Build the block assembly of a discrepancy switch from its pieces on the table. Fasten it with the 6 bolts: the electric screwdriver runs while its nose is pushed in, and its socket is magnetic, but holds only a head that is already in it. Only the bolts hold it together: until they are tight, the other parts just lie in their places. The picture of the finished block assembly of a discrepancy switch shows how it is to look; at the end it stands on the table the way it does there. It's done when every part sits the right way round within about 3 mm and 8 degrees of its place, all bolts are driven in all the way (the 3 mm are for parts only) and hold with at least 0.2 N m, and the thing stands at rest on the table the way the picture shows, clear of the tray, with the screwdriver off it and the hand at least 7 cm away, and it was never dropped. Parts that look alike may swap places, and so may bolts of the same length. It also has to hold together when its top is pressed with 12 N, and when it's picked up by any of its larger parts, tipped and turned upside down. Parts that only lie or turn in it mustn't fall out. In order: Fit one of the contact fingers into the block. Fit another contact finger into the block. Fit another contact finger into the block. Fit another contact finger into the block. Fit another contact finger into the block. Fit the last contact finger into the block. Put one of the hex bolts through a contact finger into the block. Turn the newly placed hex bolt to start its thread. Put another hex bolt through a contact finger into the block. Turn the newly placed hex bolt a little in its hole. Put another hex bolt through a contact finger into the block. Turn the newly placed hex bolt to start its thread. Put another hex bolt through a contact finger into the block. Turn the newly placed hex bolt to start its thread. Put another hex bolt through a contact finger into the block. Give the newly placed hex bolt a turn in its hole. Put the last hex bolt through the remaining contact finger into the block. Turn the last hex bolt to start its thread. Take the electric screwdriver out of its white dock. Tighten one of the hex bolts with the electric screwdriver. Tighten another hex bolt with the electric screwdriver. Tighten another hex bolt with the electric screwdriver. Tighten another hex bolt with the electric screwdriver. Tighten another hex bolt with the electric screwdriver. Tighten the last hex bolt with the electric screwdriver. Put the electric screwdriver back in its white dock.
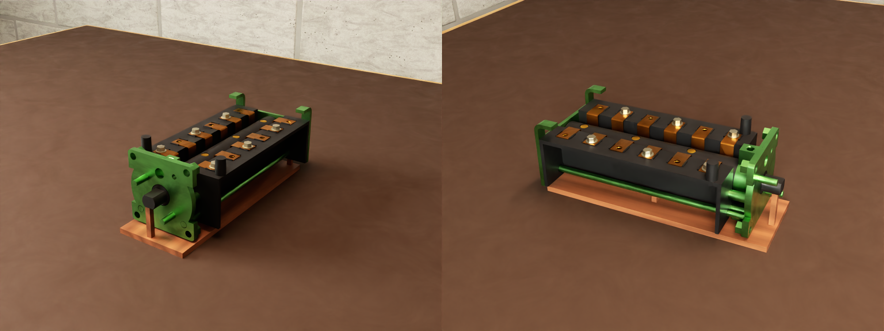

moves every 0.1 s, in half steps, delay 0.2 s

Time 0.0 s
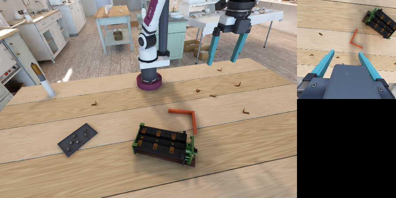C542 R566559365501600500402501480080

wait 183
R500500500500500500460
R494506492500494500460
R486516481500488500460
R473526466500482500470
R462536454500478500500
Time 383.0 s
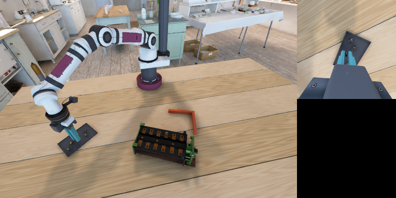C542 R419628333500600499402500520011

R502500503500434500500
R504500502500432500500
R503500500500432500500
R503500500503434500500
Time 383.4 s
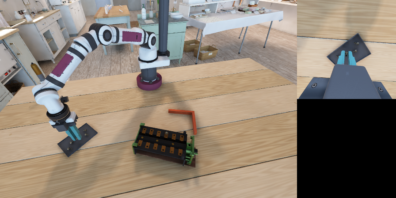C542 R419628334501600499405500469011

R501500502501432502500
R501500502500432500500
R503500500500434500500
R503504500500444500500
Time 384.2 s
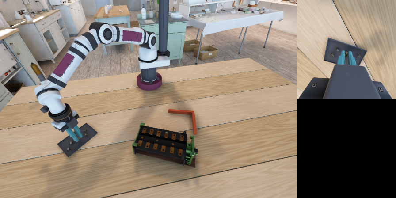C542 R419629334500600500466500406011

R500516500
R500510500
hold
hold
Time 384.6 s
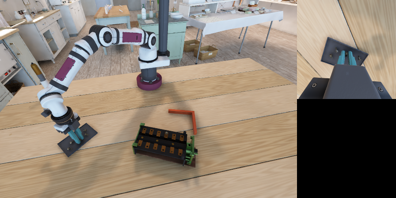C542 R419633334500600500468501405011

hold
hold
R500500500500500500514
hold
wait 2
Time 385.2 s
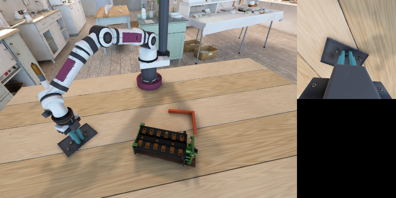C542 R419633334500600500468501405019

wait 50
R500496500
R500490500
R500482500
R500476500500500500496
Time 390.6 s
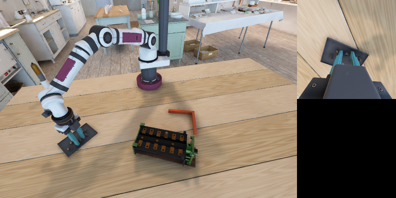C542 R419632334500600500468500405025

R502474499503500508500
R506476498508500514500
R512482496513500525500
R520488493518500539500
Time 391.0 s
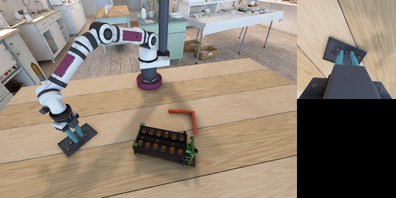C542 R419627334496600502468501405021

R524492492518500546500
R525492490517500547500
R525494490516500545500
R524496492517500547500
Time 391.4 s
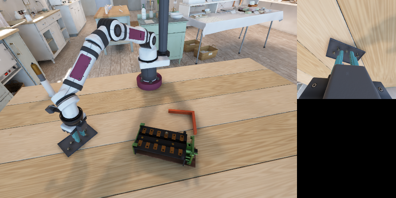C542 R424625333468594514467503406021

R523498494517498547500
R521498492514498547500
R517500493513498545500
R513502493513498545500
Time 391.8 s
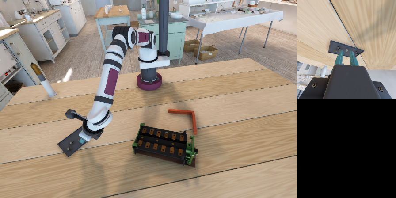C542 R429623331438574524467503406021

R500506500511500532500
R486514508507500517500
R485512506503500508500
hold
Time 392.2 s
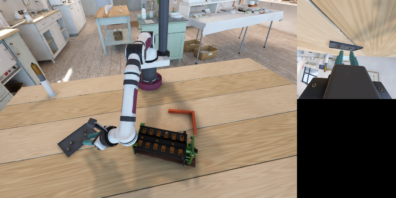C542 R430624330420553529467502406021

hold
hold
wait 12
R488508504
R470518509500502500500
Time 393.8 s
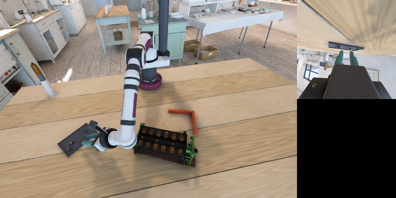C542 R429625331419551529467502406021

R464520511
R468518511
R477516509
R485512506
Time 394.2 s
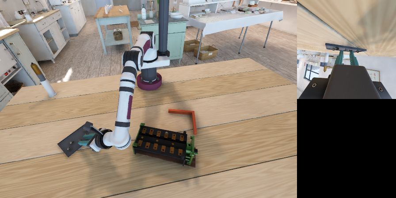C542 R422629333419551530466502406021

R490506503
hold
R498500501
R500500500500500500479
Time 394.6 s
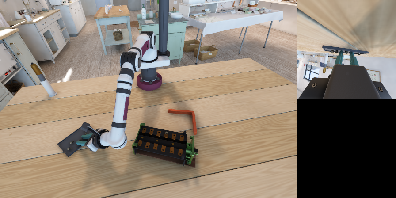C542 R420631334419551530466502406021

hold
R500500500
hold
hold
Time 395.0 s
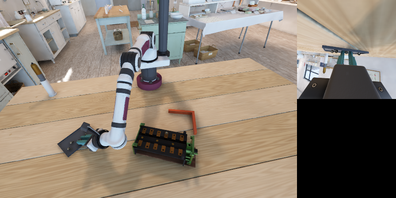C542 R419631334419551530466502406008

hold
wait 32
R500492500
R500480500
R502470499498500497500
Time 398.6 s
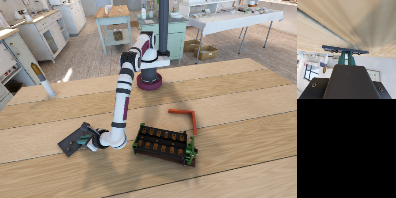C542 R419631334419551530466502406008

R503462498493500493500
R513452491482498486500
R526444481471494477500
R543446474465494469500
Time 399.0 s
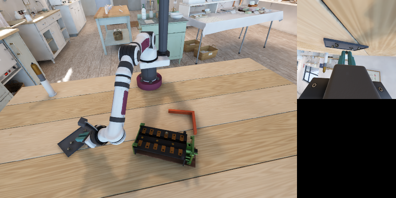C542 R420623334421555527467498406008

R557452469463496465500
R567456464463496465500
R577462459464498464500
R584466459467502465500
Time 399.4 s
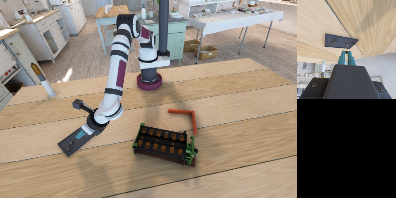C542 R430612328435576505469480407008

R588470461471504467500
R592476463475506469500
R594478466478508469500
R595480471481508470500
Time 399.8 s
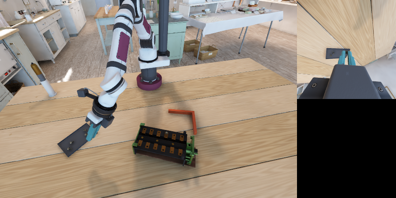C542 R449605319455588486461467414008

R596484475484510472500
R598490479487512472500
R600492482490512473500
R601494486493514473500
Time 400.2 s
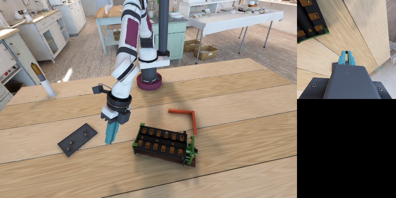C542 R470601313472593477447465423008

R603496489496514474500
R604498494497516472500
R602502498501516470500
R597508501505516469500
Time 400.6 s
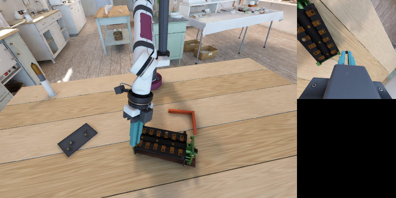C542 R493600310487596474433472431008

R590512504508516470500
R568516505509514471500
R542522504510512473500
R521516502507508483500
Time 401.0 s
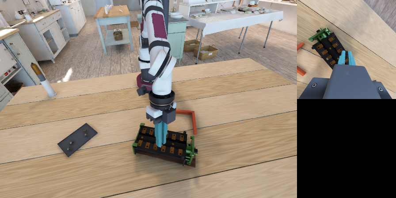C542 R513602311504597478421490440008

R508506501
hold
hold
hold
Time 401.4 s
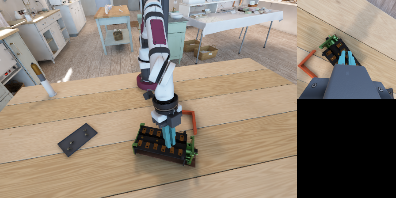C542 R517604311513597481417500444008

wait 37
R507506500
R518516497
R528522497
R532524497
R530522498
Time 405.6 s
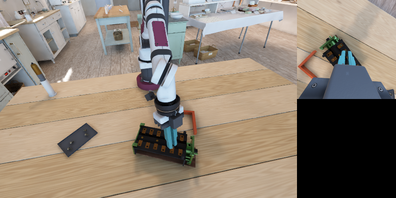C542 R520606311513597481417500444008

R523518498
R514516499
R504514499
R500510500
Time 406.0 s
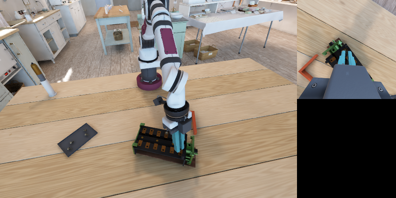C542 R526611310513597481417500444008

R500506500
R500504500
R500504500
hold
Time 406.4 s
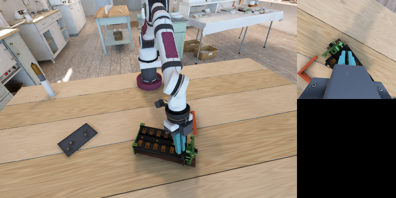C542 R526613310513597481417500444008

R500502500
R500502500
R500502500
R500502500
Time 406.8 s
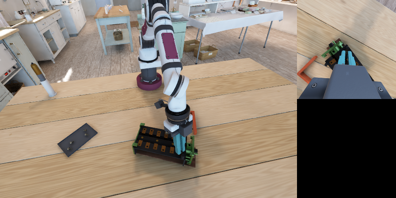C542 R526614310513597481417500444008

R500504500
hold
hold
hold
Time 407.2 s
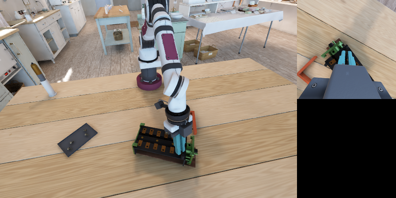C542 R526614310513597481417500444008

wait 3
R500504500
R500506500
hold
R501502502
R500504500
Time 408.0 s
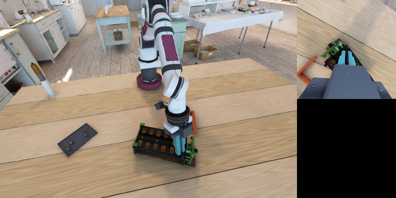C542 R526615310513597481417500444008

hold
hold
R499504498
hold
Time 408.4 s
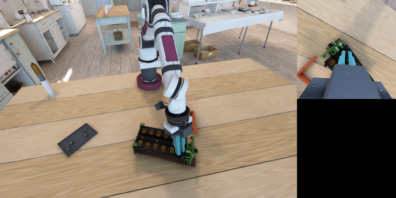C542 R526615310513597481417500444008

R502504499
hold
hold
R501502502
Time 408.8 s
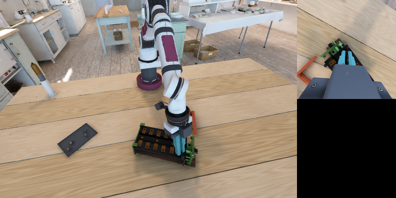C542 R526615310513597481417500444008

hold
R498502501
hold
hold
